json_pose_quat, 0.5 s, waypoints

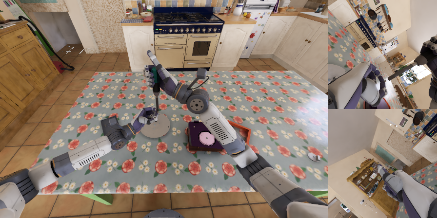R 504 88 1160, -19 97 14, 97 16 18, 0, tips 67 94 79, 22 42 73, 5 38 69, -11 35 67, -27 38 68. L 520 21 943, 2 -99 17, -100 -2 0, 0, tips 19 -41 106, 19 -53 107, 7 -45 63, -10 -43 56, -22 -42 51. Base. Camera 130 0 1390, 68 0 -73, 0 -100 0
{"right": {"position": [0.504, 0.088, 1.160], "rotation": [0.535, -0.370, -0.542, -0.532], "gripper": 0.000, "thumb": [0.067, 0.094, 0.079], "index": [0.022, 0.042, 0.073], "middle": [0.005, 0.038, 0.069], "ring": [-0.011, 0.035, 0.067], "little": [-0.027, 0.038, 0.068]}, "left": {"position": [0.520, 0.021, 0.943], "rotation": [0.535, 0.459, -0.453, 0.546], "gripper": 0.000, "thumb": [0.019, -0.041, 0.106], "index": [0.019, -0.053, 0.107], "middle": [0.007, -0.045, 0.063], "ring": [-0.010, -0.043, 0.056], "little": [-0.022, -0.042, 0.051]}, "base": [0.000, 0.000, 0.000]}

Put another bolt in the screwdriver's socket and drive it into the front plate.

{"right": {"position": [0.503, 0.088, 1.161], "rotation": [0.534, -0.371, -0.544, -0.531], "thumb": [0.064, 0.096, 0.079], "index": [0.022, 0.042, 0.070], "middle": [0.005, 0.039, 0.064], "ring": [-0.012, 0.037, 0.063], "little": [-0.027, 0.039, 0.064]}, "left": {"position": [0.520, 0.023, 0.947], "rotation": [0.525, 0.467, -0.445, 0.555], "thumb": [0.019, -0.047, 0.102], "index": [0.020, -0.047, 0.104], "little": [-0.021, -0.041, 0.051]}}
